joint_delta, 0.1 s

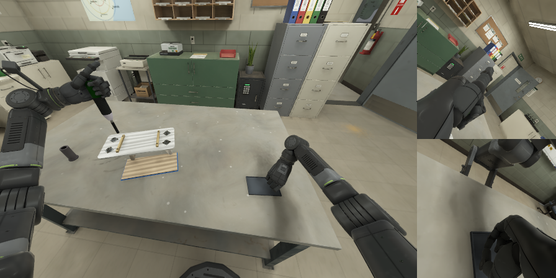R joints 59 26 -48 48 81 -111 -134, 492 -248 771, 3 7 -100, -86 51 0, 0, tips 18 41 106, 19 54 107, 6 44 69, -10 41 62, -21 40 56. L joints 51 54 0 66 124 -74 26, 536 414 1207, 4 -100 1, -99 -4 -11, 0, tips 65 -95 80, 22 -34 67, 5 -36 73, -11 -33 72, -29 -44 76. Torso joints 276. Base. Head 7 38. Camera 106 14 1375, 75 10 -65, 13 -99 -1

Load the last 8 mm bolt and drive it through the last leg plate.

R487549501590557534583500t500502499i500498499m500500499r500500500l501500499 L449490502622489570555501t499500500i500499495m500498496r500499495l500500498
